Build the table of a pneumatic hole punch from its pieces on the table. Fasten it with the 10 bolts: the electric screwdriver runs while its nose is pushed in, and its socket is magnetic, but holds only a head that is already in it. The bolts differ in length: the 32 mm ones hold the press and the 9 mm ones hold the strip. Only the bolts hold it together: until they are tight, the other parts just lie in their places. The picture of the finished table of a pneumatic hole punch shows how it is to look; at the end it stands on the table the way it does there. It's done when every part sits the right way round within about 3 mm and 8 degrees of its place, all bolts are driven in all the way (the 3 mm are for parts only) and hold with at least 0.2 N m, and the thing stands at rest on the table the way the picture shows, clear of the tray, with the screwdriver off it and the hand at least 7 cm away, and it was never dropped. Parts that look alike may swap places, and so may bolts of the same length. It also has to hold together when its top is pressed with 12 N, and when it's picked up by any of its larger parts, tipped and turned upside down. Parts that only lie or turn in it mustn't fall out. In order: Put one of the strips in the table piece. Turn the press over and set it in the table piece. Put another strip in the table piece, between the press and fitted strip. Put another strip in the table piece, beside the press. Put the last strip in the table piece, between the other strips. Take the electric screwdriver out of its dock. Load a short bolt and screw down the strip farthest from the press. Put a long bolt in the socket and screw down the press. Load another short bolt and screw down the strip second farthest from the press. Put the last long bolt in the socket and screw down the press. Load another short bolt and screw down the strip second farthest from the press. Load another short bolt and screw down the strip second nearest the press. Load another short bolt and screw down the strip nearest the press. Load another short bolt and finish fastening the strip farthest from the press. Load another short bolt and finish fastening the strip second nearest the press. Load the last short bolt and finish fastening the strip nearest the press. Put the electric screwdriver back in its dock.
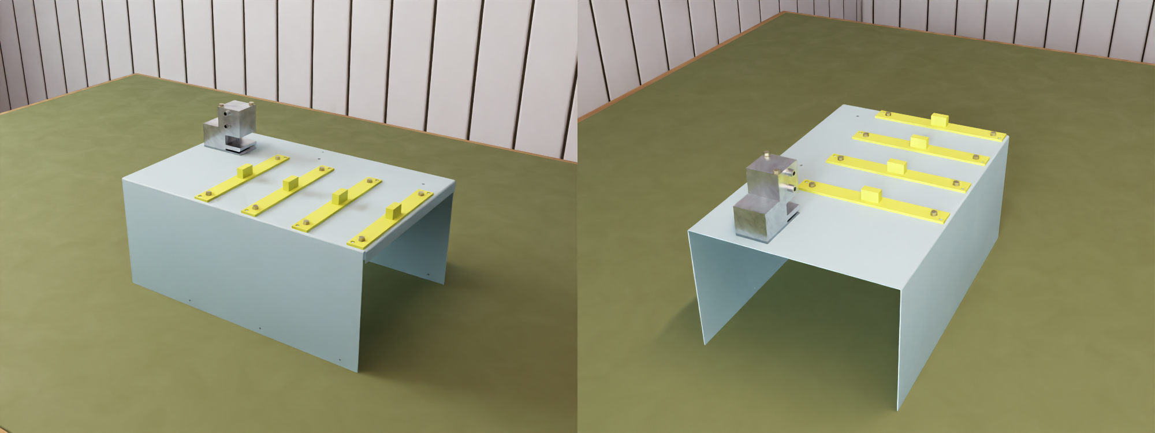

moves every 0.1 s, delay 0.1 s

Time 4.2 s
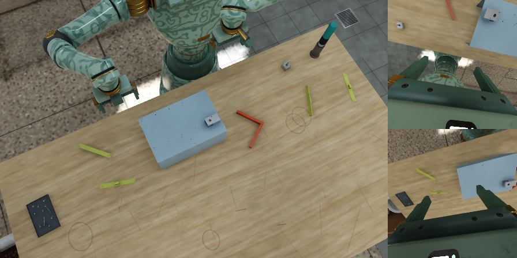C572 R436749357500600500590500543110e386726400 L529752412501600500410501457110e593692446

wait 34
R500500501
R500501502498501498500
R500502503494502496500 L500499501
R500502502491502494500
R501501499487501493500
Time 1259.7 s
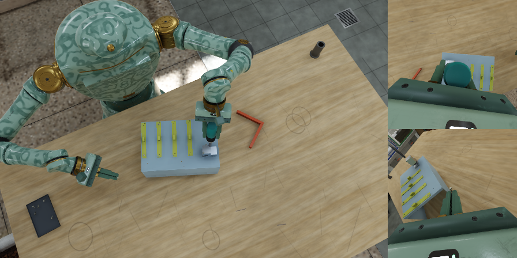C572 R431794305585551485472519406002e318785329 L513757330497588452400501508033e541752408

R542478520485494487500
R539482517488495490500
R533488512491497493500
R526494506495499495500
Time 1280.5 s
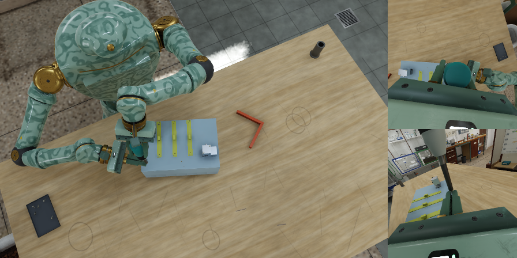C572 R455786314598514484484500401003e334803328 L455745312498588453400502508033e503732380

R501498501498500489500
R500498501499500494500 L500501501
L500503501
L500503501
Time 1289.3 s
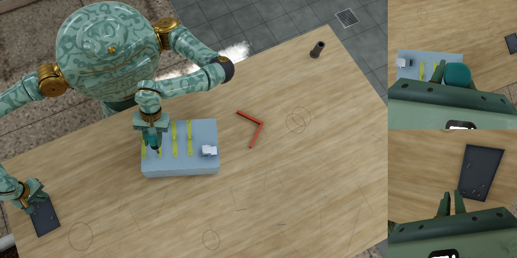C572 R343827286515599498436508424011e297775349 L463765326497588453400501508033e522744387

R471520492502504511500
R481518495501502507500
R491513497500501504500
R498508499
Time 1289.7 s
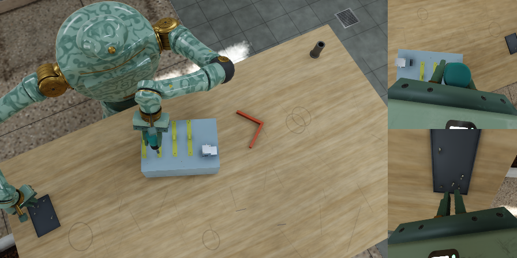C572 R333834283502600500431502427011e299779348 L463765326497588453400501508033e522744387

R500503499
hold
hold
hold
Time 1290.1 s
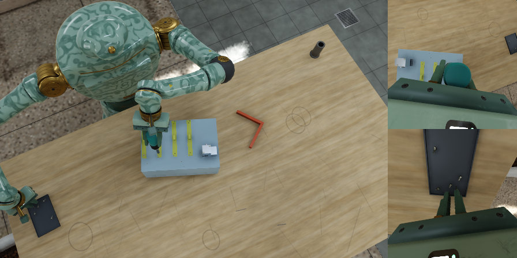C572 R332837283501600500431501427011e299781347 L463764326497588453400501508033e522744387

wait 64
R501500500 L500499501
R502501499 L501501501
R503501496500501500500 L501504501
R505500494 L500505501
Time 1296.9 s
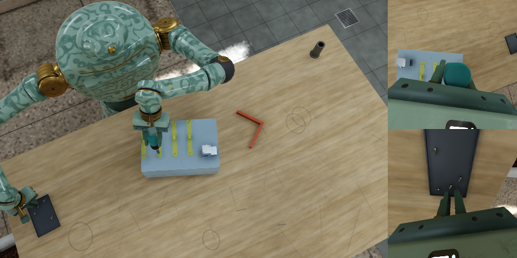C572 R333837282501600500431501428011e300783346 L464765326497588453400501508033e522744387

R507501492 L499505501
R508502491500501501500 L500503500
R507503493 L500501500
R504503496 L499501501
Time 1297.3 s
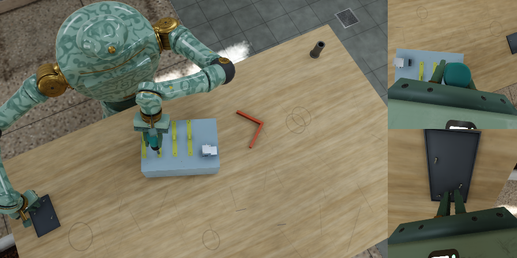C572 R335838279500600500430501429011e303787343 L463768325497588453400501508033e523746387

R502502499
R501501500 L499500501
R500501501 L500501501
R499502501
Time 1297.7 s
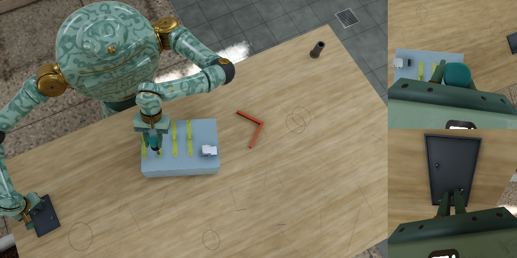C572 R337839277500600500430500429011e305789342 L463768325497588453400501508033e523746386

R500503501 L500502501
R501503501
R501502501
R501501500500500500503
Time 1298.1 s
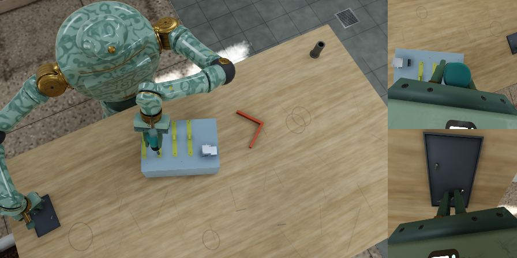C572 R337840278500600500430500429011e305790342 L463769326497588453400501508033e523746386

R500501500
R500500500500500500495
R500500501
hold
